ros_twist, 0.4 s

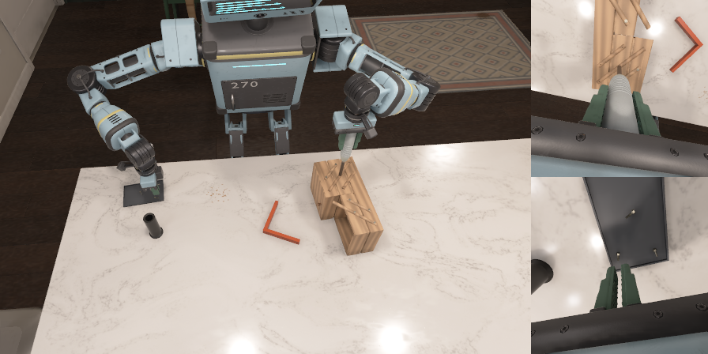R 355 -399 52, 0 0 -100, -100 -9 0, 7. L 422 247 310, 0 0 -100, 2 -100 0, 32. Base. Camera 1159 -60 1166, -60 4 -80, 8 100 -1

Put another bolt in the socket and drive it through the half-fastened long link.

right_twist: {linear: {x: 0.000, y: 0.000, z: 0.000}, angular: {x: 0.00, y: 0.00, z: 0.00}}
right_gripper: {position: 0.009}
left_twist: {linear: {x: 0.000, y: 0.000, z: 0.000}, angular: {x: 0.00, y: 0.00, z: 0.00}}
left_gripper: {position: 0.001}
cmd_vel: {linear: {x: 0.000, y: 0.000}, angular: {z: 0.000}}
